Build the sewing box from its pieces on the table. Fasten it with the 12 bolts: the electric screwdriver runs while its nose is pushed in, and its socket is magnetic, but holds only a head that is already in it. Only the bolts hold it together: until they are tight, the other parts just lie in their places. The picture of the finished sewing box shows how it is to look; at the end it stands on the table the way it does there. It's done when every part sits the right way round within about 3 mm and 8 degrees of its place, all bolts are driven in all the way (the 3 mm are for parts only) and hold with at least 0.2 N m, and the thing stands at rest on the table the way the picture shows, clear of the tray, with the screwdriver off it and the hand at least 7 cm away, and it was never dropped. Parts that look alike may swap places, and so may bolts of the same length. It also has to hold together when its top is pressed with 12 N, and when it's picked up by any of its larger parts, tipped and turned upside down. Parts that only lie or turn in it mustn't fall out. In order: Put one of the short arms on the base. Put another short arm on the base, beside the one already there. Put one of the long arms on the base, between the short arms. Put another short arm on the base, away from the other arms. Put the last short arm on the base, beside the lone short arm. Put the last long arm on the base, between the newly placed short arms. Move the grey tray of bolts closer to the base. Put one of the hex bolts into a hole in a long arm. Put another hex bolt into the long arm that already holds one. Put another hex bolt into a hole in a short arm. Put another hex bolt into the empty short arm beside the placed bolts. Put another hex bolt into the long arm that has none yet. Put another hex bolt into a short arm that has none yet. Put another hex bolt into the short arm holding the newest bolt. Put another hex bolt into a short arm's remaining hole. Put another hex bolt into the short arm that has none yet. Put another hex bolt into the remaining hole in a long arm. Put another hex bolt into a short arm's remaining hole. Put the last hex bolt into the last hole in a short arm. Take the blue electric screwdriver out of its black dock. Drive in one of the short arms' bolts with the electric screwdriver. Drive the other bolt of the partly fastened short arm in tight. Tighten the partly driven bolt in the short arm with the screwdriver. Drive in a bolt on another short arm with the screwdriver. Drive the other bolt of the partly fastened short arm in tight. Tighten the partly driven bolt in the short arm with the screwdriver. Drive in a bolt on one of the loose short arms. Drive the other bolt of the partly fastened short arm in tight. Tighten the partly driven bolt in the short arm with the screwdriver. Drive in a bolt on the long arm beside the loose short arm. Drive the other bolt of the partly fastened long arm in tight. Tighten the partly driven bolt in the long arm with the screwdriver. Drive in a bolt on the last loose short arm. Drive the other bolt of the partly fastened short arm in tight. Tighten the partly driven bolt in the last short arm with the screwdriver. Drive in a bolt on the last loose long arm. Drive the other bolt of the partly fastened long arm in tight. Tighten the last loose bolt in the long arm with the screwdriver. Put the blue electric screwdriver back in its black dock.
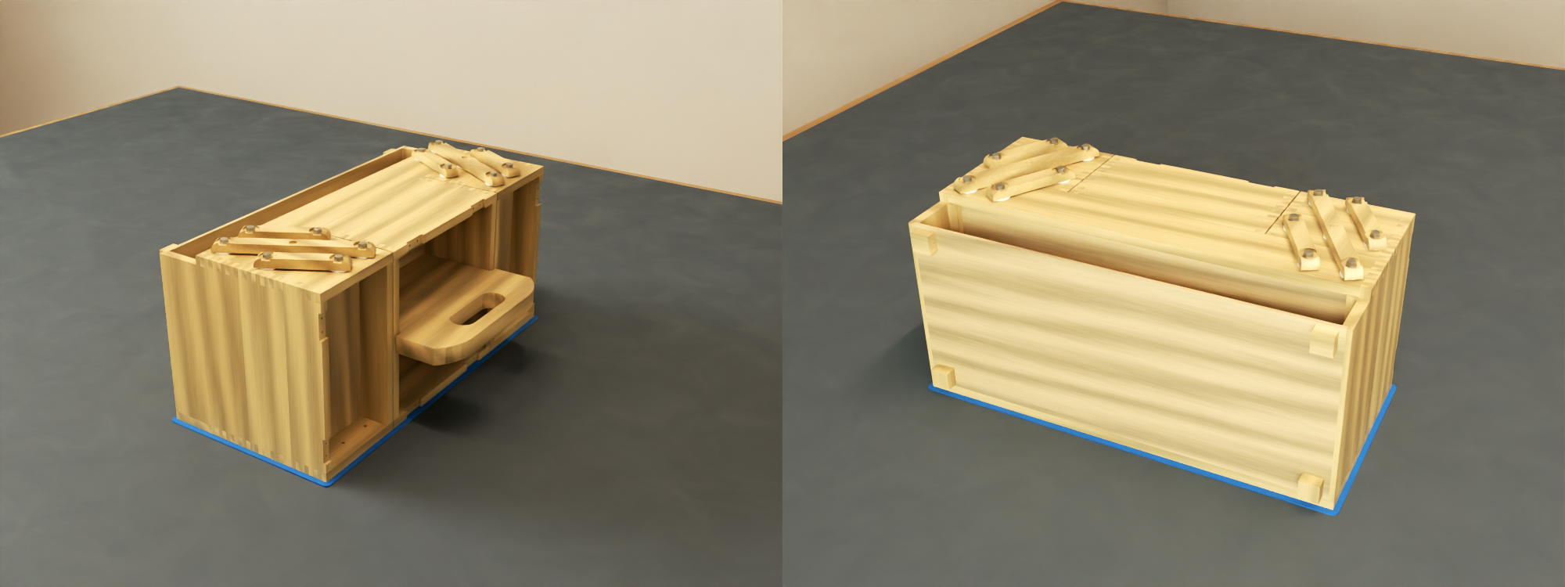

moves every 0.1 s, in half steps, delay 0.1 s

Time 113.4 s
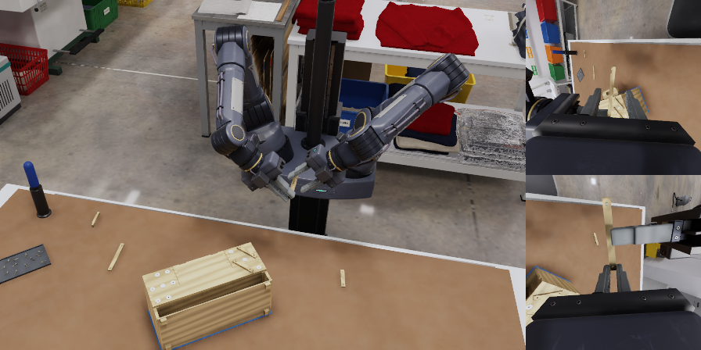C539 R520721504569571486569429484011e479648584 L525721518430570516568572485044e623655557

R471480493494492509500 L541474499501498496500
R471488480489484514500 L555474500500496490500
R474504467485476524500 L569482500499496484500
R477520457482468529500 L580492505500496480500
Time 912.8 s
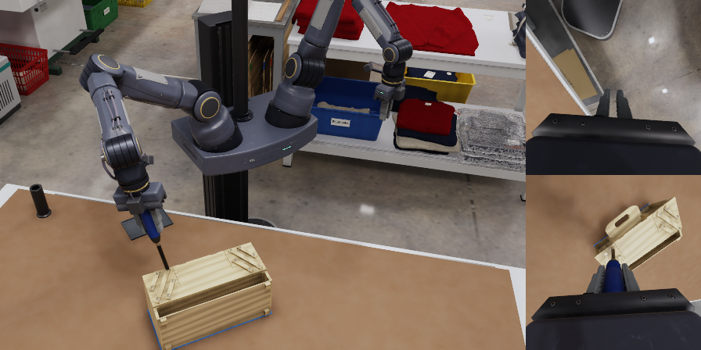C539 R434725474518598493598481491030e395658550 L602722607499600500567501574011e563621661

R513496498506500513500
R514496499505500515500
R514496499505500515500
R514498499505500515500
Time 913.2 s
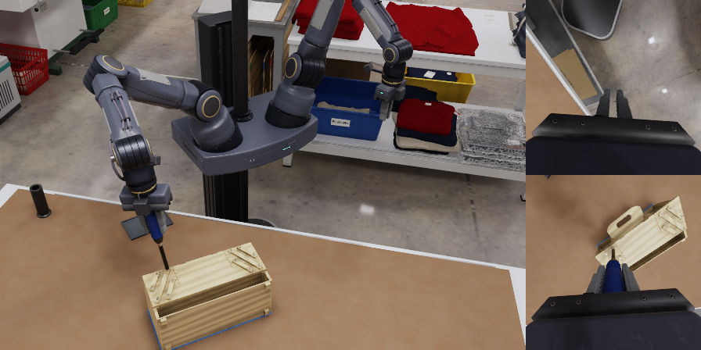C539 R437725473509600497599491491030e400657545 L602722607499600500567501574011e563621661

R514498499504500513500
R511498498502500511500
R506500499501474506500
R502500500502432502500e494520489
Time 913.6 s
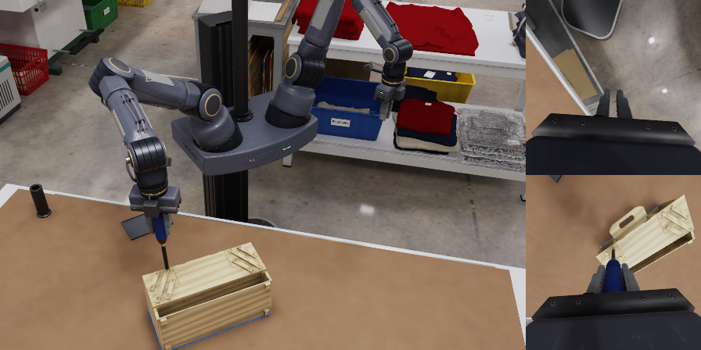C539 R440724472501600500600499492030e404657542 L602722607499600500567501574011e563621661

R500500502500402502500
R497500504500396500500e487524494
R499500504500448500500
R500500502500532500500
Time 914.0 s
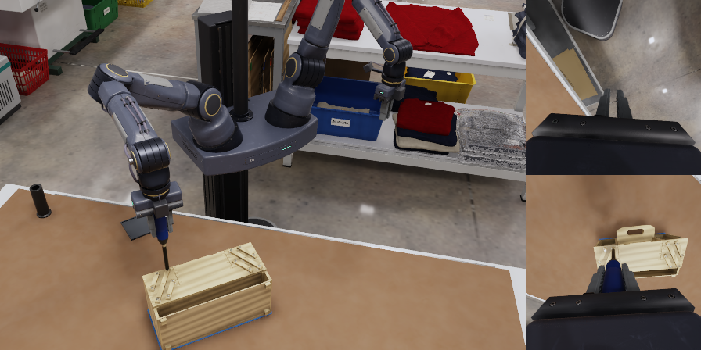C539 R440724472500600500584500554030e402661541 L602722607499600500567501574011e563621661

R500500502500586502500
R498498502500602502500e514482503
R497498504502606502500
R497500504502606500500e512484502
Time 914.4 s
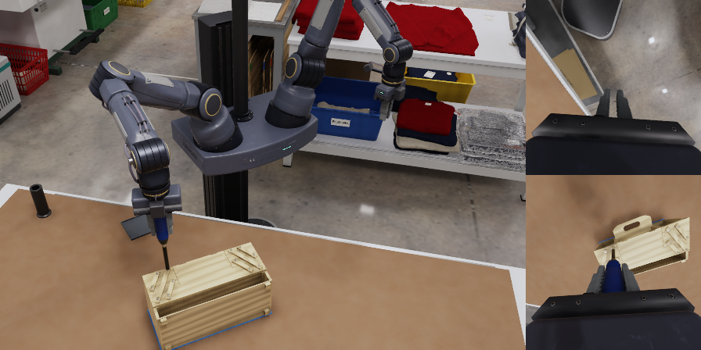C539 R440724472500600500600500498030e404657542 L602722607499600500567501574011e563622661

R497500504500604500500
R500500502500604500500e514484503
R500500502500552502500
R500500502500470502500
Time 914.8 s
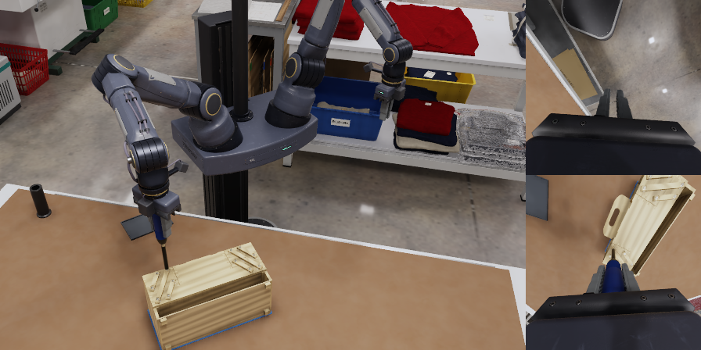C539 R440724472501600500572500431030e407654542 L602722607499600500567501574011e563622661

R500502502500412500500e489518494
R500502502500396500500
R498502502500420500500
R498502502500460502500
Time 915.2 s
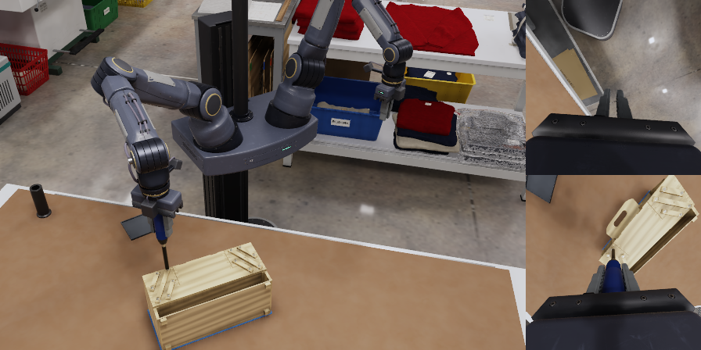C539 R440724472501600500598499481030e404657542 L602722607499600500567501574011e563622661

hold
hold
hold
R498500502
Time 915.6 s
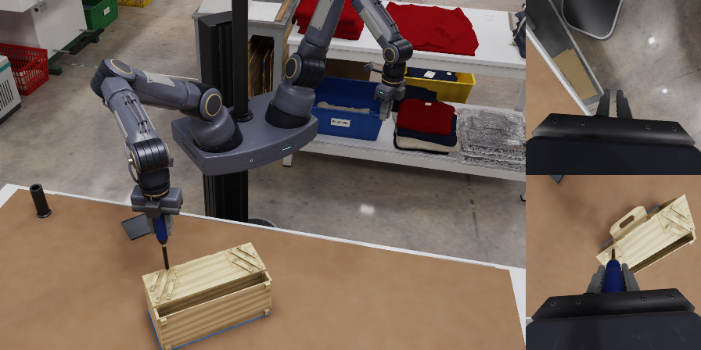C539 R440725472500600500600500490030e405657542 L602722607499600500567501574011e563622661

R498498502
R498496502500484502500
R498496502500448502500
R500498502500418500500
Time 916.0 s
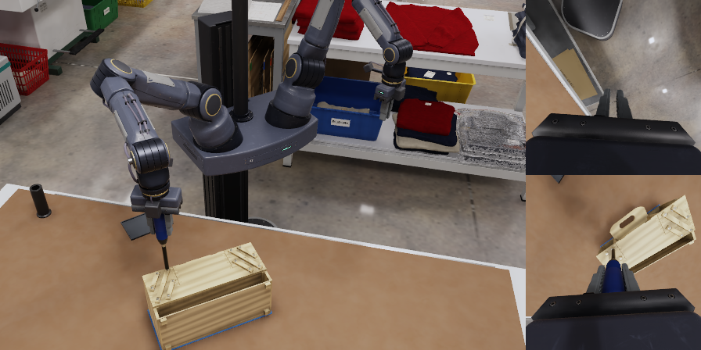C539 R440724472500600500600500499030e404657541 L602722607499600500567501574011e563622661

R500498502500406500500
R500498502500414500500
R500498502500476500500
R500498502500548500500
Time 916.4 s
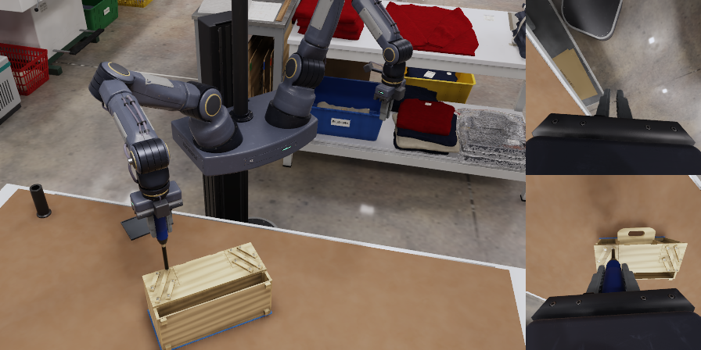C539 R440724472500600500583500556030e403659541 L602722607499600500567501574011e563622661

R499498504500588502500
R499498504500596502500
R500498502500594500500
R500498502500594500500
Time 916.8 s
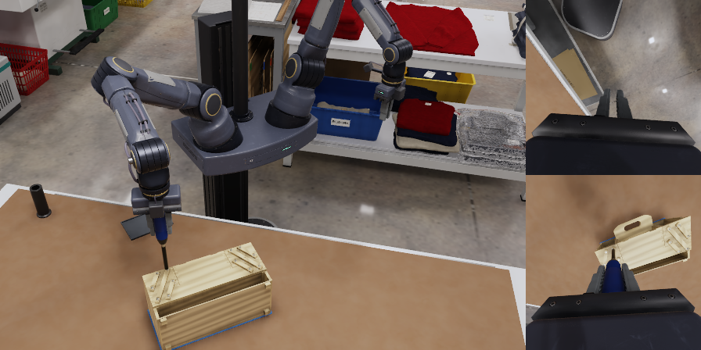C539 R440724472500600500600500507030e406655542 L602722607499600500567501574011e563622661

R500500502500594500500
R500498502500594500500
R500498502500578500500
R500498502500510502500
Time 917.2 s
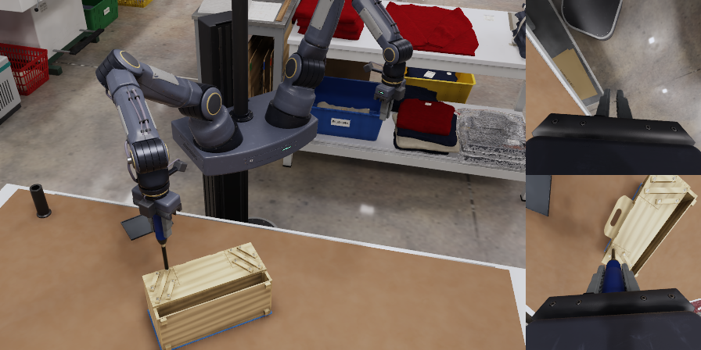C539 R440724472501600501576500435030e410650543 L602722607499600500567501574011e563622661

R499498504500442502500
R497498504500410500500
R498498502500404500500
R500500502500434500500
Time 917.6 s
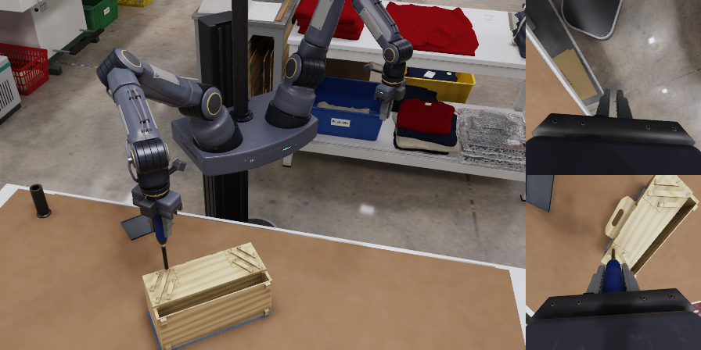C539 R440724472500600501593500462030e410651543 L602722607499600500567501574011e563622661

R502500502500470500500
hold
hold
hold
